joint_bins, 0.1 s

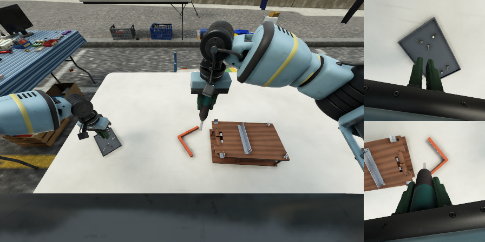R joints 108 24 -80 95 -90 100 71, 486 -83 279, -1 0 -100, 0 100 0, 32. L joints 107 56 -115 91 88 -63 30, 493 375 67, 0 0 -100, 10 100 0, 8. Torso joints 459. Base. Camera 156 0 610, 62 0 -78, 0 -100 0

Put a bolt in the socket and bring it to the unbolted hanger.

128 128 128 128 128 128 128 0 125 129 128 127 126 131 134 21 128 128 128 128
